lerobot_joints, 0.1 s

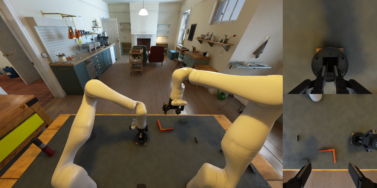R joints -25 17 -54 92 14 78 150, 426 -226 319, 0 0 -100, 0 100 0, 85. L joints 16 47 -46 100 42 51 14, 394 3 77, 1 0 -100, 100 -8 1, 18. Camera -72 0 843, 82 0 -58, 0 -100 0
{"right_j1.pos": -25.2, "right_j2.pos": 17.1, "right_j3.pos": -54.0, "right_j4.pos": 91.7, "right_j5.pos": 14.1, "right_j6.pos": 78.4, "right_j7.pos": 149.5, "right_grip.pos": 100, "left_j1.pos": 16.5, "left_j2.pos": 46.9, "left_j3.pos": -45.5, "left_j4.pos": 99.7, "left_j5.pos": 42.3, "left_j6.pos": 51.4, "left_j7.pos": 14.2, "left_grip.pos": 21}

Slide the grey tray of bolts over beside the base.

{"right_j1.pos": -25.2, "right_j2.pos": 17.1, "right_j3.pos": -54.0, "right_j4.pos": 91.7, "right_j5.pos": 14.1, "right_j6.pos": 78.4, "right_j7.pos": 149.5, "right_grip.pos": 100, "left_j1.pos": 10.6, "left_j2.pos": 43.8, "left_j3.pos": -48.7, "left_j4.pos": 101.8, "left_j5.pos": 40.2, "left_j6.pos": 53.4, "left_j7.pos": 20.6, "left_grip.pos": 63}
